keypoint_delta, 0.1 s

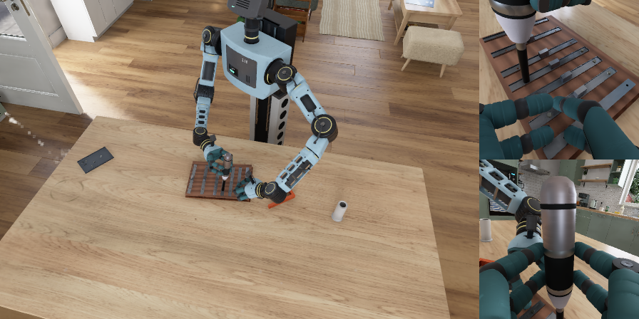R -63 1004 781, 55 0 -84, -82 -17 -54, 26, tips 18 -21 130, 19 21 131, -19 21 131, -19 -21 131. L -5 1111 767, -61 57 54, 66 0 75, 0, tips 1 -1 132, 19 -13 105, -19 -13 106, -19 13 106. Base. Camera 1166, 0 77 64, 100 1 0

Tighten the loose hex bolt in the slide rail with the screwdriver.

R517508513487500491513495509t501519493i499467483m499465482r499532484 L500500500t499499500i500500500m500500500r500500500
